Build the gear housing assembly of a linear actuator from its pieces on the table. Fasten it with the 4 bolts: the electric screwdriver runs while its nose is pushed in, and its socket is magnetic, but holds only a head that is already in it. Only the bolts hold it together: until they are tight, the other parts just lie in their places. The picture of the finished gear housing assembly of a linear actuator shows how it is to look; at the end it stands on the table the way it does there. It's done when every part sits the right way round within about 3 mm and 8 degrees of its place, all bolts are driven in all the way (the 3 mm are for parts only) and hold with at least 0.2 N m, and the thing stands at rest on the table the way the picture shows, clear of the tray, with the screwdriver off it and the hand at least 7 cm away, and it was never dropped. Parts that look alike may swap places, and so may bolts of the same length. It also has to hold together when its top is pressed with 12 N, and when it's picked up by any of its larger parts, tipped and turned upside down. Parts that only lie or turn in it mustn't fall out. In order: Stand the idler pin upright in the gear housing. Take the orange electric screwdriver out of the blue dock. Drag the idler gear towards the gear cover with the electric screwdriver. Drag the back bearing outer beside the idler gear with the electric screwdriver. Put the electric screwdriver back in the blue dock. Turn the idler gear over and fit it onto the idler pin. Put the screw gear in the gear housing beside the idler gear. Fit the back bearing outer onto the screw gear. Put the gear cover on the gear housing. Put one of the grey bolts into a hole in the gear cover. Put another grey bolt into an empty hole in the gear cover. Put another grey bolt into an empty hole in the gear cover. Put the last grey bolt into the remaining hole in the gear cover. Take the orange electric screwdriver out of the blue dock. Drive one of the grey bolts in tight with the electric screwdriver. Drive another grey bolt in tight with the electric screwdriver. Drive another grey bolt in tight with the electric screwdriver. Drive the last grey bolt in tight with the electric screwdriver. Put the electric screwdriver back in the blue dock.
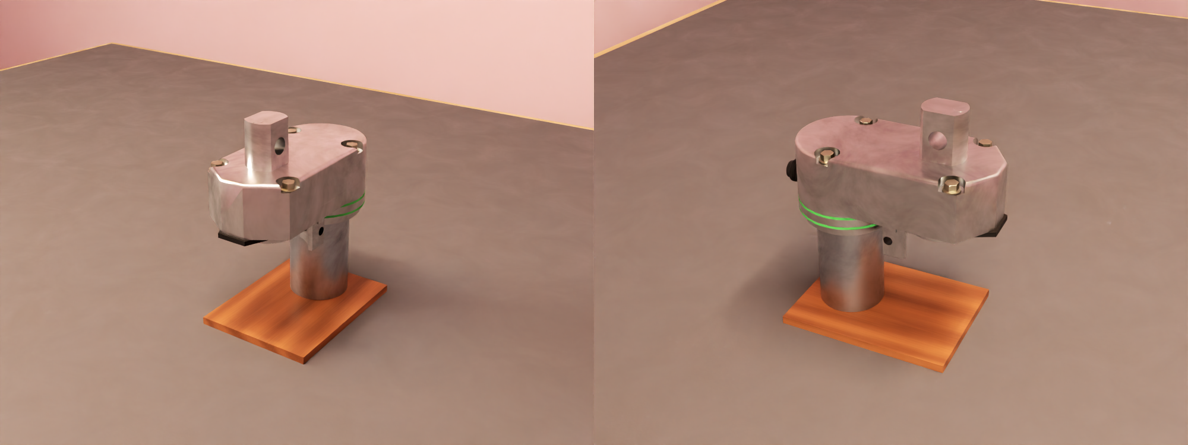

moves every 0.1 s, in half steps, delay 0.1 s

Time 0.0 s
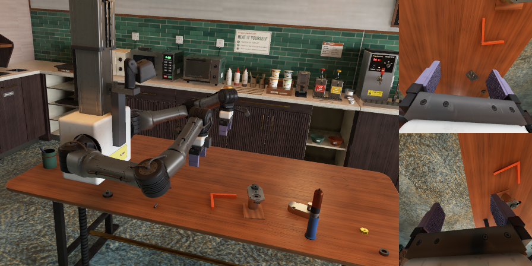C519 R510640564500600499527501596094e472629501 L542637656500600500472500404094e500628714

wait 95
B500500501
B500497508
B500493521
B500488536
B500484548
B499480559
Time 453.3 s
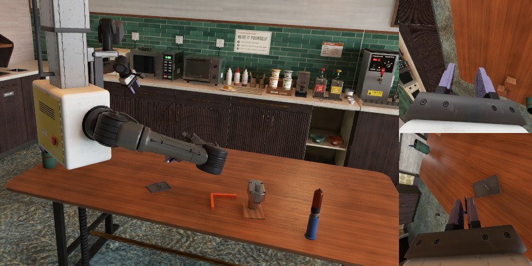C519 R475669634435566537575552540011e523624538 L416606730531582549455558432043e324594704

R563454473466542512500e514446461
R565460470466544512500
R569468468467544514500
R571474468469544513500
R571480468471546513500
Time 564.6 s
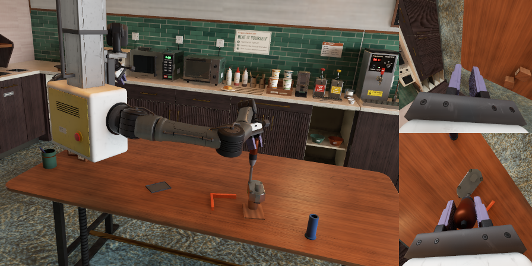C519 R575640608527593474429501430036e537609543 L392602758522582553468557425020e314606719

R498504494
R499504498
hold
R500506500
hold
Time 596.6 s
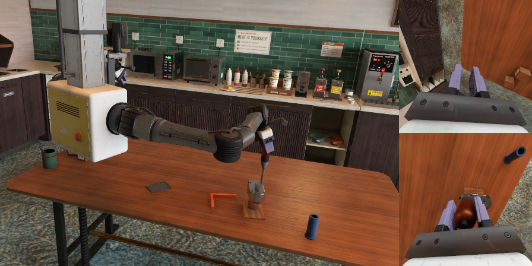C519 R589641609536593510524501403036e535609533 L393602758522582553468558425020e314606719

R498512501
R498514501500498500500
hold
R497514499
hold
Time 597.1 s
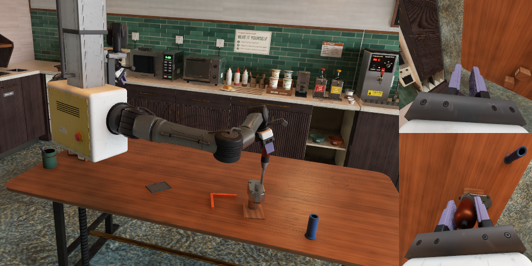C519 R589642609536593511524502403036e535610532 L393602758522582553468558425020e314606719

R498514501498500501500
R498516501
hold
R497514497499500503500
hold
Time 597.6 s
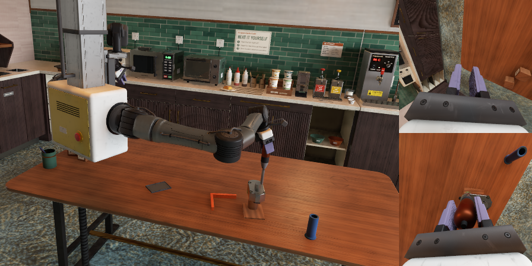C519 R589642609536593510525501403036e535610533 L393602758522582553468558425020e314606719

R497514499497500503500
R496516500
R496516500498500501500
hold
R497516499500500500500
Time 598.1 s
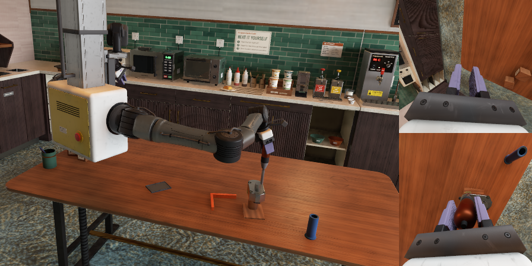C519 R589643609536593510525501403036e535610533 L393602758522582553468558425020e314606719

hold
hold
hold
hold
R497516499498500501500
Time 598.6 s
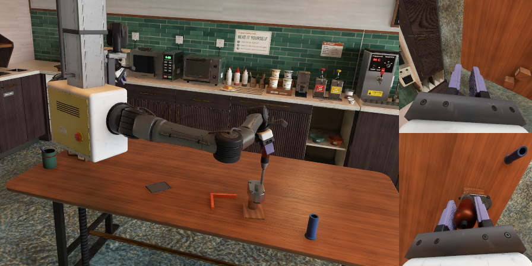C519 R589643609536593511525501403036e534610532 L393602758522582553468558425020e314606719

hold
R497514499499500503500
R497516499
hold
hold
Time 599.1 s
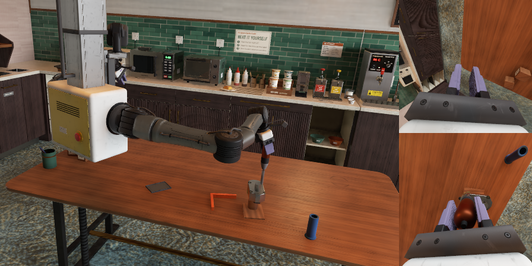C519 R589643609536593511525502403036e534610532 L393602758522582553468558425020e314606719

hold
R497516499
hold
R497516499498500501500
R497514499
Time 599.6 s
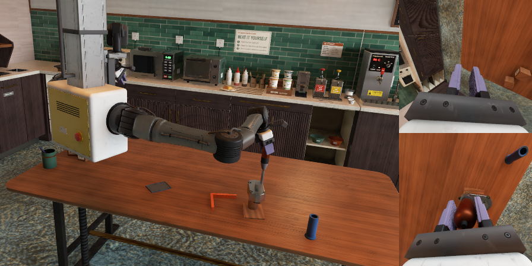C519 R589643609535593511525502403036e534610532 L393602758522582553468558425020e314606719

R497512499
R497508499
hold
R497506499
hold
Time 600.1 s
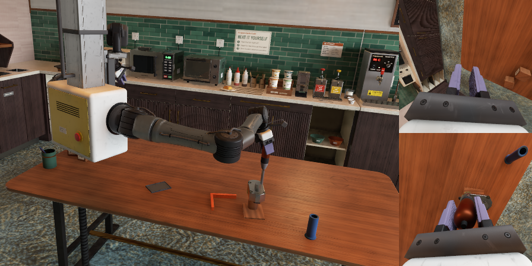C519 R589643609536593511525501403036e534610532 L393602758522582553468558425020e314606719

hold
hold
R499506498
hold
hold
hold
R497506499
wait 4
R499508498500500500500
hold
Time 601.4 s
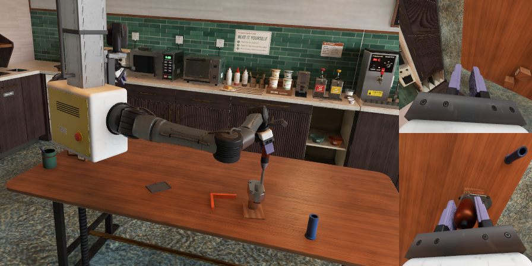C519 R589643609536593511525501403036e535610532 L393602758522582553468558425020e314606719

R500510500
R498498501500500500500
hold
hold
hold
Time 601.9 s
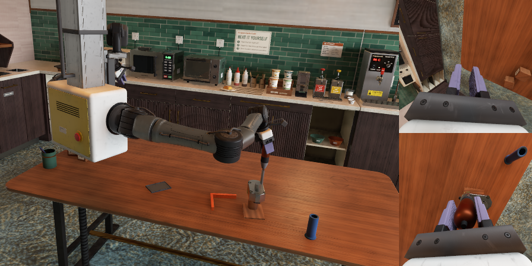C519 R589642609536593511525502403036e534610532 L392602758522582553468557425020e314606719

hold
R500504500
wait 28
R500498500
R499488498
R497474499
R499460498
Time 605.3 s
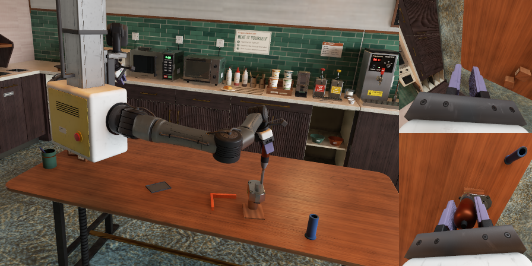C519 R589641609536593511525502403036e534610532 L392602758522582553468557425020e314606719

R504456498
R514454492500502500500
R528456479500504500500
R555470459500508500500
R573486443500510500500
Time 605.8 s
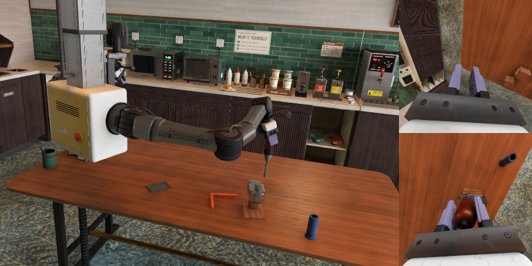C519 R593631606536593510523502403036e535607533 L392602758522582553468557425020e314606719

R582498433500510500500
R581504429499510498500
R577508426499512498500
R574510423499512498500
R572510419499512498500
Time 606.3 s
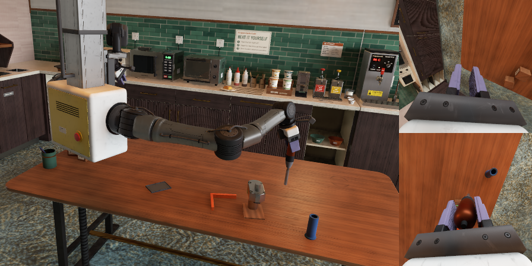C519 R614631588536593507514502401036e535607534 L392602758522582553468557425020e314606719

R570508418499512498500
R567510417499512498500
R565514418499512498500
R560524420499510498500
R548534434499508498500
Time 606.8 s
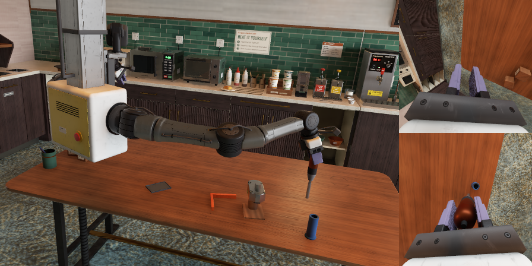C519 R632635566538593503503502400036e537606539 L392602758522582553468557425020e314606719

R531544456499506498500
R517546480
R506538493
R500524500
R499510498500502500500
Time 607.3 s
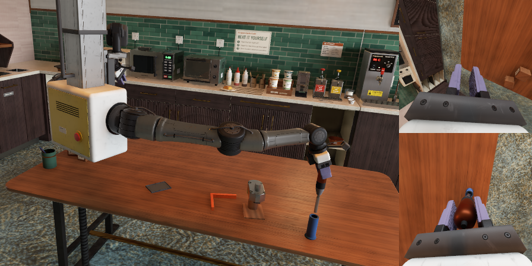C519 R637646559538592501500501400036e538608547 L392602758522582553468557425020e314606719

hold
hold
hold
hold
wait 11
R502500499
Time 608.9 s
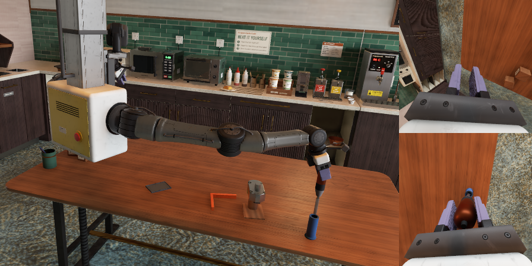C519 R637647558538592501499502400036e538609547 L392602758522582553468557425020e314606719

R500504500498500501500
R500512500
R499524498
R499536498
R499542498
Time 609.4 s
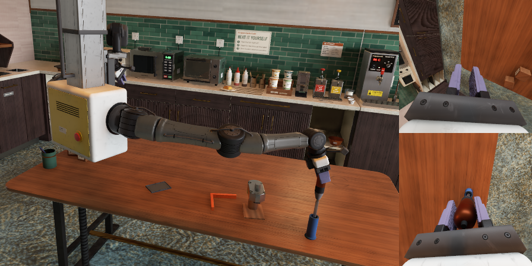C519 R637651558538593500499501400036e538610547 L392602758522582553468557425020e314606719

R502546499
R502546499
R500542500
R500536500
R500530500
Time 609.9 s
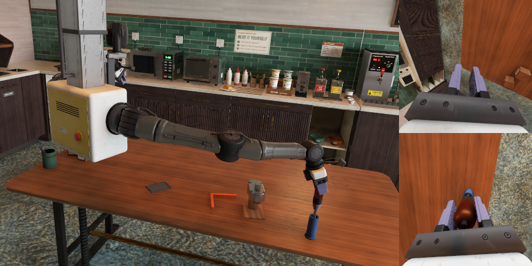C519 R637664558538592500499501400036e538615549 L392602758522582553468557425020e314606719

R502522499
R501514497
hold
R500500500
hold
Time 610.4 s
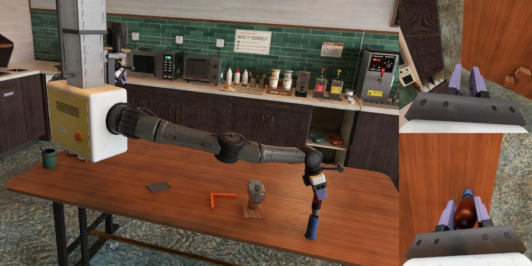C519 R637669558538592500499501400036e538618551 L392602758522582553468557425020e314606719

hold
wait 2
R503502501
R503506501
R503508501
R502508499
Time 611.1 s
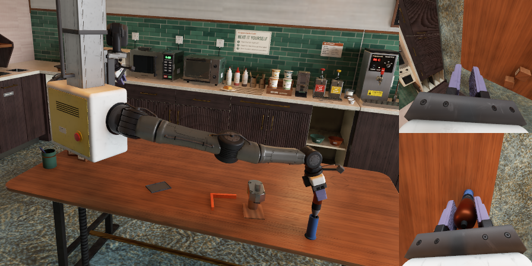C519 R637670558538592500499501400036e538618552 L392602758522582553468557425020e314606719

R502508499
R500506500
R500504500
R501504497
R502506499
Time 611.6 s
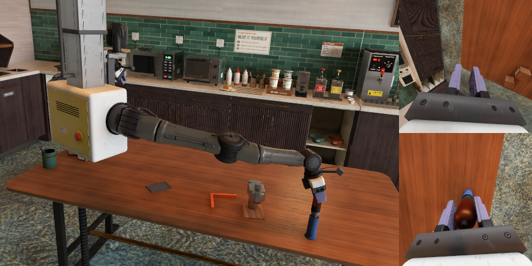C519 R637672558538592500499501400036e538619554 L392602758522582553468557425020e314606719

hold
R500500500
R502498499
hold
hold
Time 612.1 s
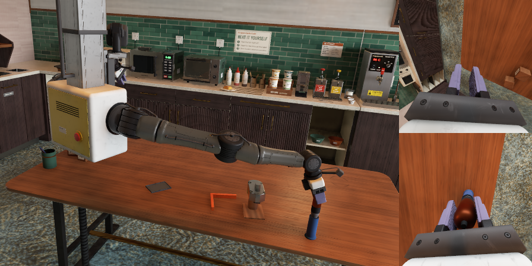C519 R637673558538593501499501400036e538619556 L392602758522582553468557425020e314606719

hold
R502500499499500498522
hold
hold
R504498498500500500500
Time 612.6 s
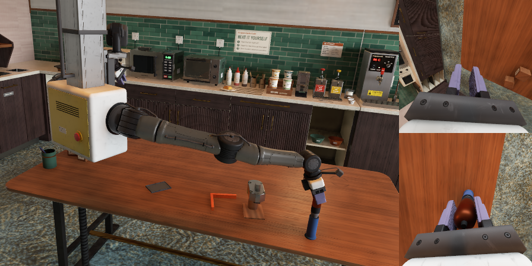C519 R637674558538592500499501400036e538619555 L392602758522582553468557425020e314606719

hold
hold
hold
hold
hold
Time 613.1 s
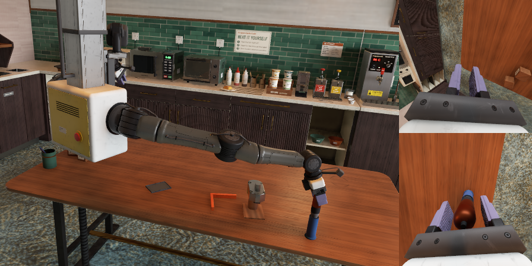C519 R637673558538592500499501400058e538619557 L392602758522582553468557425020e314606719

hold
hold
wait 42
R500488500
R500472500
R499458498
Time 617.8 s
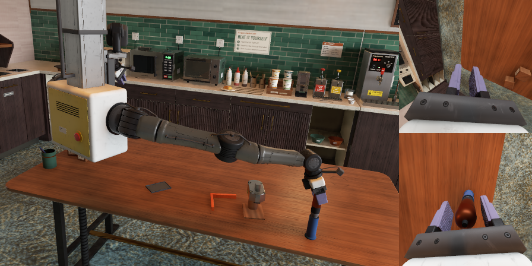C519 R637672558538592500499501400058e538619556 L392602758522582553468557425020e314606719

R500446500
R498436501
R496430502500500500510
R482438499
R462450499
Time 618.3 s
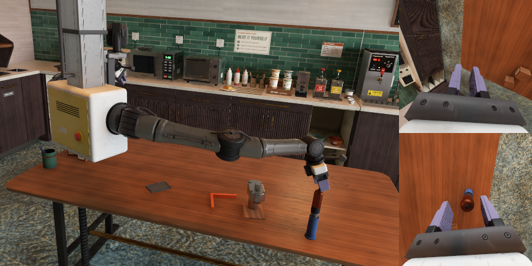C519 R637656559538592500499501400058e538614547 L392602758522582553468558425020e314606719

R447462499500500500512
R444468500
R451474503
R466482501
R478490500
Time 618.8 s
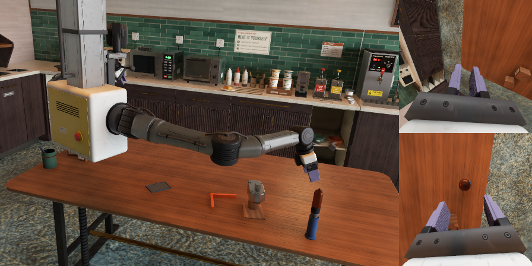C519 R624647558539592500499500400070e532609526 L392602758522582553468557425020e314606719

hold
hold
hold
hold
hold
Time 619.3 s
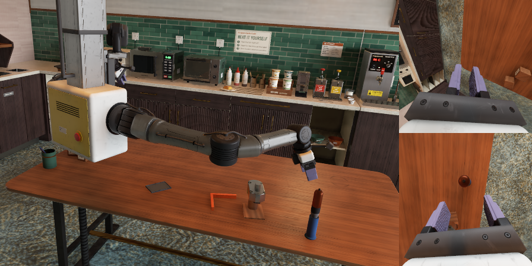C519 R622646558538592500499501400070e531608523 L392602758522582553468557425020e314606719

hold
hold
hold
hold
hold
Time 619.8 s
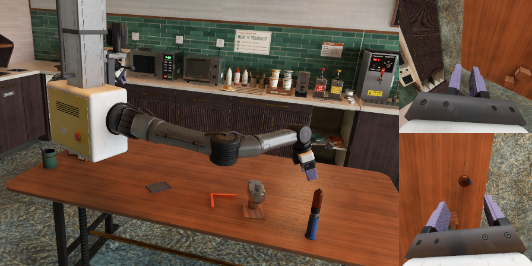C519 R622646558538592500499501400070e531608523 L392602758522582553468557425020e314606719

done
